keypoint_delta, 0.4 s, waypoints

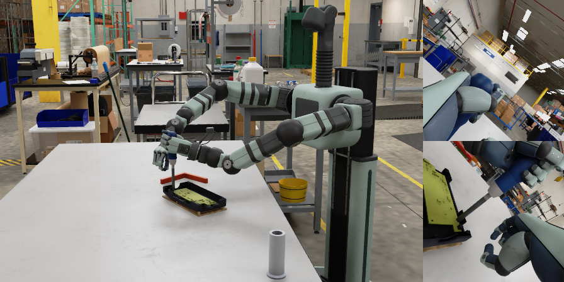R -181 505 1770, -11 95 -31, -31 -33 -89, 4, tips 14 28 90, 15 51 92, 5 37 62, -8 34 56. L -174 366 1741, -69 -20 69, 66 21 72, 0, tips 31 -53 86, 17 -29 65, 5 -27 63, -7 -23 59. Base. Camera 589, 0 22 98, 100 1 0

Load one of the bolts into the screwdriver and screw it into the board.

R500500500498499496501502504t500500501i500500500m500500499r500500500 L500500498501500501501500501t498490494i500493477m501491481r499487480 B500500500
